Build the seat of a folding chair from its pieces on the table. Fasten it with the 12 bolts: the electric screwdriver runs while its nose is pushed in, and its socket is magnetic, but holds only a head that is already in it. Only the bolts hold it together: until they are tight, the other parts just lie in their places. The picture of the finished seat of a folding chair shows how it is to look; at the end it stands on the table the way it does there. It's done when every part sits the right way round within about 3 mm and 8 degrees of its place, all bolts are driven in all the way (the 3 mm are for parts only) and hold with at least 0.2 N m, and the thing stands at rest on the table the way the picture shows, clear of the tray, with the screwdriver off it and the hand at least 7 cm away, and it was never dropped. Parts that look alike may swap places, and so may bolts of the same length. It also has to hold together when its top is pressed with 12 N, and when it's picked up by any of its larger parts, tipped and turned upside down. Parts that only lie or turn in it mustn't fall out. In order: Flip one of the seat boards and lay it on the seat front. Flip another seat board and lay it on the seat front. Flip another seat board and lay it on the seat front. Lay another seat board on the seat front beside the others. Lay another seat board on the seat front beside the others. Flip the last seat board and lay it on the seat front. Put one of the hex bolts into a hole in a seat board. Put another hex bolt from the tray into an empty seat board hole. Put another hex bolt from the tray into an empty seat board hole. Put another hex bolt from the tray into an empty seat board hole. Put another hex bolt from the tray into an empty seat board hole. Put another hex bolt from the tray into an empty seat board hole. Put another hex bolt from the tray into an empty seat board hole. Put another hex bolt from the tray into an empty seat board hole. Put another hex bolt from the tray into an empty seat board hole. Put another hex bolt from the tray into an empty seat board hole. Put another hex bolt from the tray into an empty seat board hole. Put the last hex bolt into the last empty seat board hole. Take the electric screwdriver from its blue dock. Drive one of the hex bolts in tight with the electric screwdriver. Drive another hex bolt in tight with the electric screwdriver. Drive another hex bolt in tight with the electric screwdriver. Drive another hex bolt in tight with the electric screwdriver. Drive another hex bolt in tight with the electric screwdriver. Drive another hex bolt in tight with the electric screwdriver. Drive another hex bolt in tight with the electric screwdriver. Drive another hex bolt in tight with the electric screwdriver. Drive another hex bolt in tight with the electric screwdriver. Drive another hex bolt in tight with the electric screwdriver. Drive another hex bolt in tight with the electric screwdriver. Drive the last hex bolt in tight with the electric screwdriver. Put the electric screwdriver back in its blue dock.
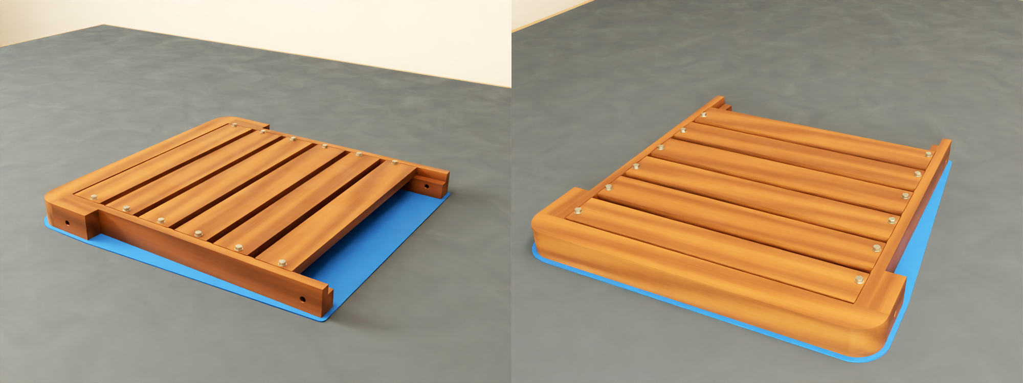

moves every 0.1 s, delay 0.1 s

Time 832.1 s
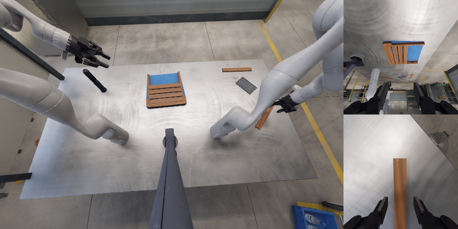C568 R681686336499600500576500435052e626553352 L415619374571570504494500600053e392530308

R500499500
hold
hold
hold
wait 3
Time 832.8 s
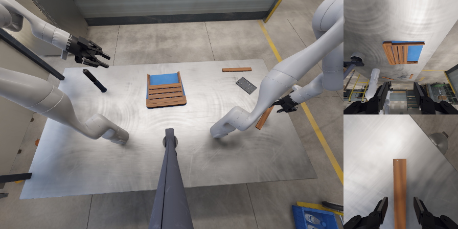C568 R681686336500600500576500435052e626553352 L415619374571570504494500600053e392530308

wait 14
R500502500
R499509501
R499517501
R499524501
R498526500
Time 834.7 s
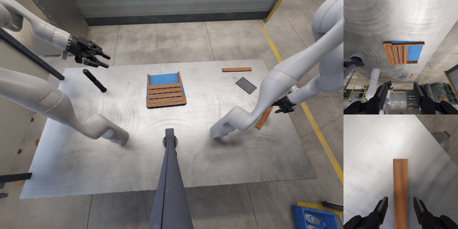C568 R681692336500600499576500435052e629556354 L415619374571570504494500600053e392530308

R498519500
R500509500
hold
R500501500
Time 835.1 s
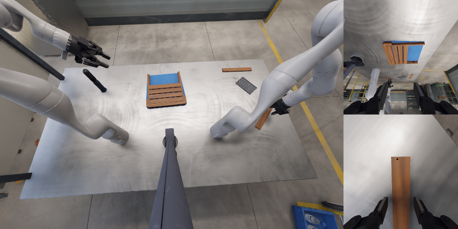C568 R680698336500600499576500435052e632559354 L415619374571570504494500600053e392530308

R500500500
hold
R500500500500500500471
hold
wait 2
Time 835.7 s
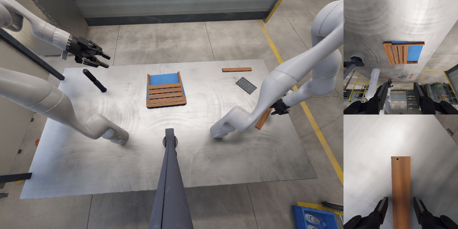C568 R680698336500600499576500435035e632559354 L415619374571570504494500600053e392530308

hold
hold
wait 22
R500496500
R500491500
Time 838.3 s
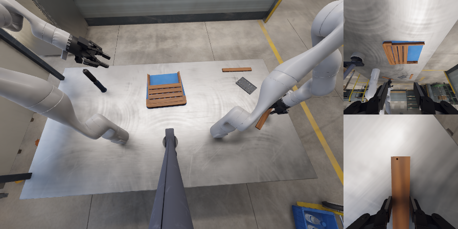C568 R680698336500600500576500435034e632558354 L415619374571570504494500600053e392530308

R498482501e487491500
R492475502
R479475507500502500500
R465481512499504501500
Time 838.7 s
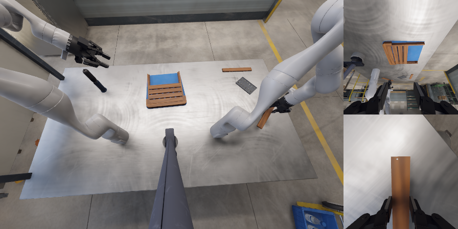C568 R679691336500600500576500435034e627554353 L415619374571570504494500600053e392530308

R455487516498505501500
R452489519498506500500e452486508
R449490519499506500500
R448490519499506500500
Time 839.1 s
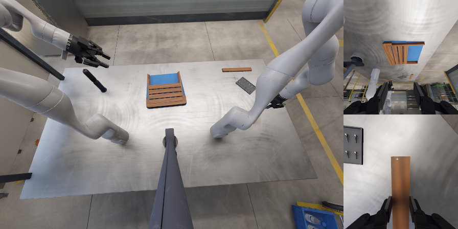C568 R659684344500600499570499428034e604545354 L415619374571570504494500600053e392530308

R448490518498506501500
R448490518498506501500e447491497
R449490519498506500500
R449491519498506500500
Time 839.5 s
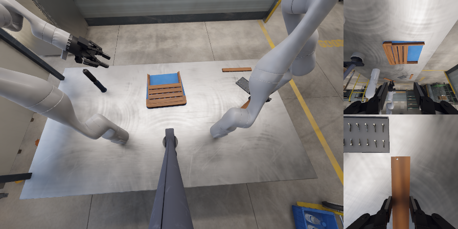C568 R637679352499600498563499422034e582540352 L415619374571570504494500600053e392530308

R450491519498506500500
R451492518499505501500
R453492517499505501500e459498484
R453491516499505501500
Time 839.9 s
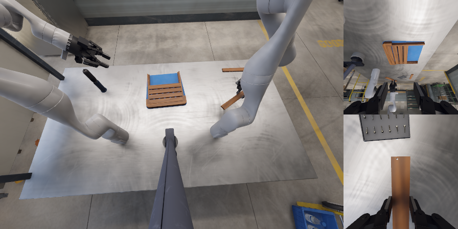C568 R616675360499600496556497417034e563538345 L415619374571570504494500600053e392530308

R452490516499505500500
R451491518499505500500
R449493519498506500500e461507486
R448497520498506501500
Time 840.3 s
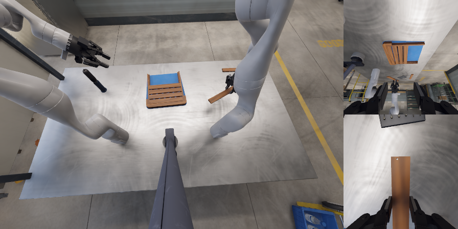C568 R595671367499600495549496413034e546539336 L415619374571570504494500600053e392530308

R447501519499506501500e462513493
R448504519499506501500
R448507519499505500500
R448507519499505500500
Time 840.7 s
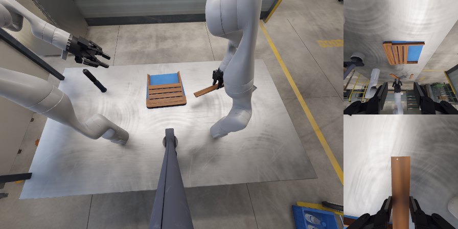C568 R572672375498600493540494409034e530545334 L415619374571570504494500600053e392530308

R448507519499506500500
R448507519499506501500e469521498
R448507519499506501500
R447507519499506501500
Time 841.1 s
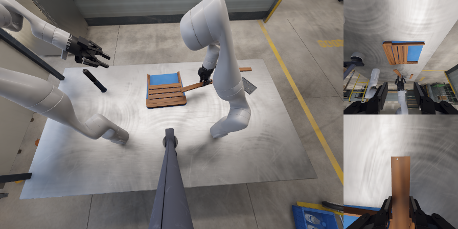C568 R550675383498600491532492406034e516554332 L415619374571570504494500600053e392530308

R446506519499506501500
R447506518499505500500e476523500
R448506518499505500500
R448507519499506501500
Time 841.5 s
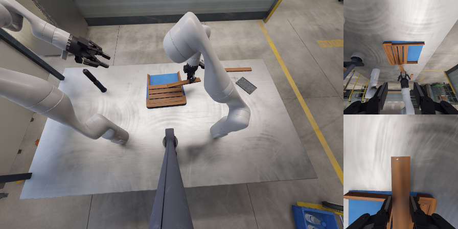C568 R530677390498599490524491403034e508561331 L415619374571570504494500600053e392530308

R448508520499506501500e482525507
R450509521499506500500
R453511519499506501500
R461513516499505501500
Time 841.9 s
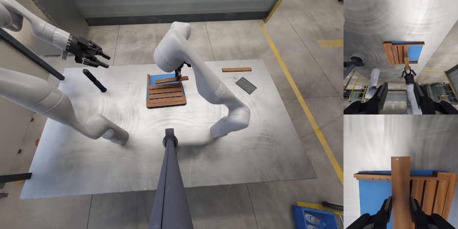C568 R505680399498599489515489402034e498575335 L415619374571570504494500600053e392530308

R472514511500503501500
R486513506
R496509504e496508503
R500505502500501501500
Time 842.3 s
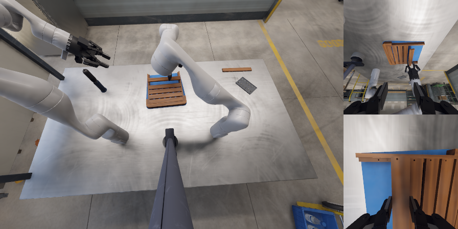C568 R495686402497599488511488401034e496581338 L415619374571570504494500600053e392530308

hold
hold
hold
hold
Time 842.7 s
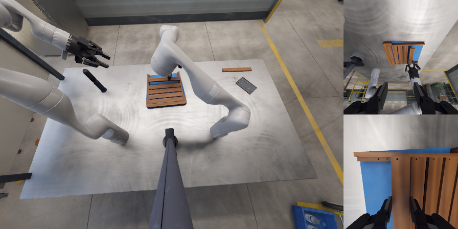C568 R495687403496599488510488401034e496581338 L415619374571570504494500600053e392530308

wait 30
R500502500
R500506499
R500510499
R500511499
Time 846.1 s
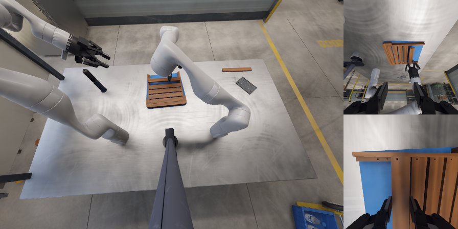C568 R495689402496599488510488401034e495582338 L415619374571570504494500600053e392530308

R501508500
R502505500
R501502500500500499500
R500502499500500498500
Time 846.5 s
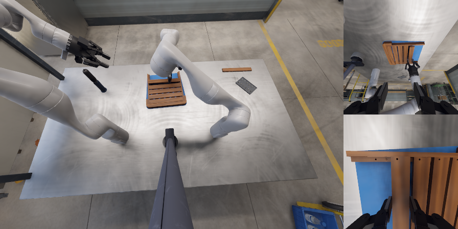C568 R495691402497599488510488401034e495584339 L415619374571570504494500600053e392530308

R500502499500500498500
R500502500500500498500
R500502500
R500502500500500499500
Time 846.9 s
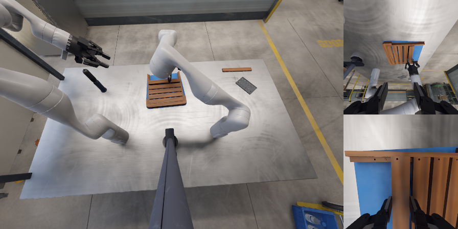C568 R495692402500599488510488401034e493585338 L415619374571570504494500600053e392530308

R500502500
R500502500
hold
hold
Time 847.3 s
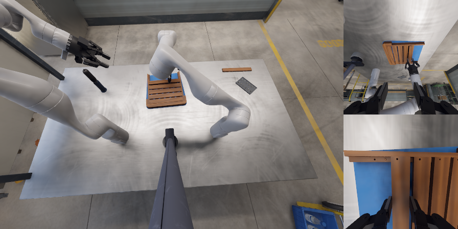C568 R495693402500599488510488401034e493586338 L415619374571570504494500600053e392530308

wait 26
R500501500500500500515
R500501500500500500508
hold
hold
hold
hold
